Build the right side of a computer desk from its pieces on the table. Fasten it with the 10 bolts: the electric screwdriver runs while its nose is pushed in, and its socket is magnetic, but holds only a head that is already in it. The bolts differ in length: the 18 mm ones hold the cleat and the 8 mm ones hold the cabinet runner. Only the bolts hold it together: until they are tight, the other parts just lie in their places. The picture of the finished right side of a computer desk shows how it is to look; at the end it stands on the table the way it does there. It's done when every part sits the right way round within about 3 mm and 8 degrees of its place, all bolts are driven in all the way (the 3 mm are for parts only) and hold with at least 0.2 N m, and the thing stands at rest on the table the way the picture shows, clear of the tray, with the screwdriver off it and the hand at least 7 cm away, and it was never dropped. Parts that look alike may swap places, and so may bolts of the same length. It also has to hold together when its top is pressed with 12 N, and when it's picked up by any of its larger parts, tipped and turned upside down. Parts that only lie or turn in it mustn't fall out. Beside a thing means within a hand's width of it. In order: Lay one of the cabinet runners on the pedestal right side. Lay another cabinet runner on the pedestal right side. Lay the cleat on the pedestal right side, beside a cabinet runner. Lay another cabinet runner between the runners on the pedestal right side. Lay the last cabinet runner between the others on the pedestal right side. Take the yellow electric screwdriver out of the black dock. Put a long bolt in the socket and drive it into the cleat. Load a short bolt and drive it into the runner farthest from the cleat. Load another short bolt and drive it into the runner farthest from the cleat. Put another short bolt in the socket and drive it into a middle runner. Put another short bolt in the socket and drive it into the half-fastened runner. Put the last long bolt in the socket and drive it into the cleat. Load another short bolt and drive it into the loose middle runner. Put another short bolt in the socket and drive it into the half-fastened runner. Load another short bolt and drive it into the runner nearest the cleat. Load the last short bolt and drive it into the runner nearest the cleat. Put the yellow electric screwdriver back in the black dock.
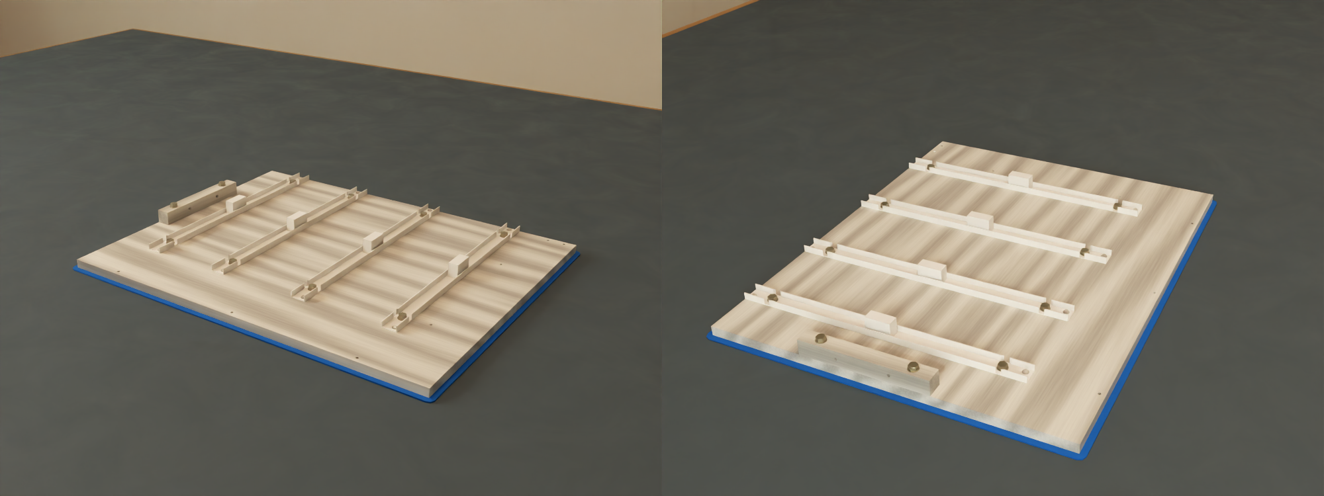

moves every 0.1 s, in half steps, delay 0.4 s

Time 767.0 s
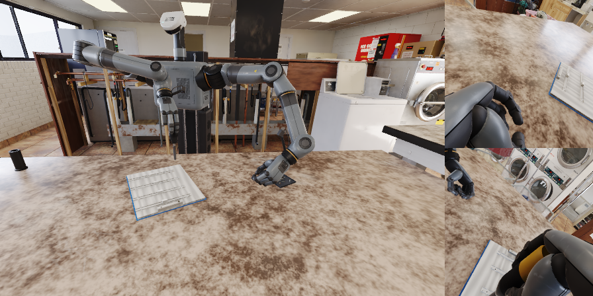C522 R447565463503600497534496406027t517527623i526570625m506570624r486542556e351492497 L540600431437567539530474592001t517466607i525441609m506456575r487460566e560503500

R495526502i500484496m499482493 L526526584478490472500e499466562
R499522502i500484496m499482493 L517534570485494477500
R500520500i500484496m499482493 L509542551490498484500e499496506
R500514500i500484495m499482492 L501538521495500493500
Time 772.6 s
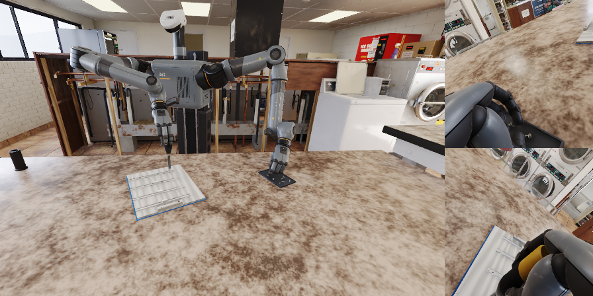C522 R441577465503600498534497406027t517527623i526570624m506570624r486542556e348497497 L558613460471596501510502600001t517466607i525441609m506456575r487460566e563490522

Ri500484496m499483493
Ri500484496m499483493
Ri500484495m499483493
Ri500484495m499483493
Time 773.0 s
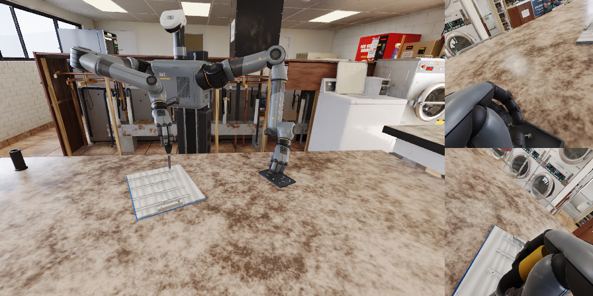C522 R441577465503600498534497406027t517527623i526570624m506570624r486542556e348497497 L558613460471596501510502600001t517466607i525441609m506456575r487460566e563490522

Ri500484495m499483493
Ri500484496m499483493
Ri500484496m499483493
Ri500484496m499483493
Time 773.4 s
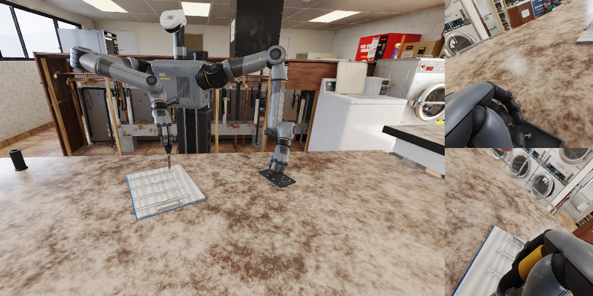C522 R441577465503600498534497406027t517527623i526570624m506570624r486542556e348497497 L558613460471596501510502600001t517466607i525441609m506456575r487460566e563490522

Ri500484496m499483493
Ri500484495m499483493
Ri500484495m499483493
Ri500484495m499483493
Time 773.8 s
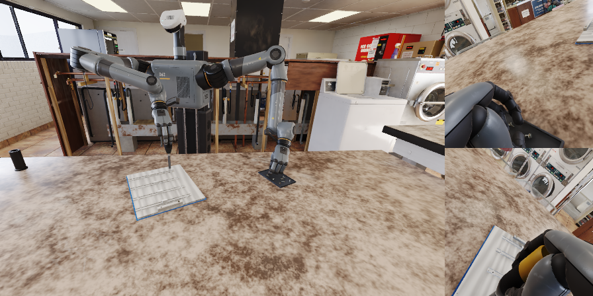C522 R441577465503600498534497406027t517527623i526570624m506570624r486542556e348497497 L558613460471596501510502600001t517466607i525441609m506456575r487460566e563490522

Ri500484496m499483493
Ri500484496m499483493
Ri500484496m499483493
Ri500484496m499483493
